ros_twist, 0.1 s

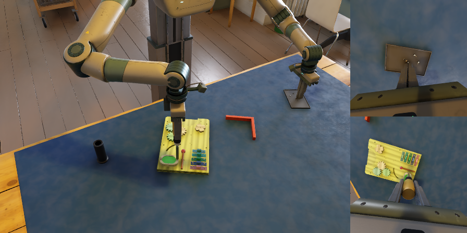R 571 -326 957, 1 1 -100, 90 -43 0, 34. L 499 438 776, 2 9 -100, -98 17 0, 2. Base. Camera 1206 -673 1736, -64 34 -69, 47 88 0

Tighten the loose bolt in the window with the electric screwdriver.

right_twist: {linear: {x: 0.003, y: -0.005, z: -0.005}, angular: {x: 0.00, y: 0.00, z: 0.00}}
right_gripper: {position: 0.000}
left_twist: {linear: {x: 0.000, y: 0.000, z: 0.000}, angular: {x: 0.00, y: 0.00, z: 0.00}}
left_gripper: {position: 0.000}
cmd_vel: {linear: {x: 0.000, y: 0.000}, angular: {z: 0.00}}
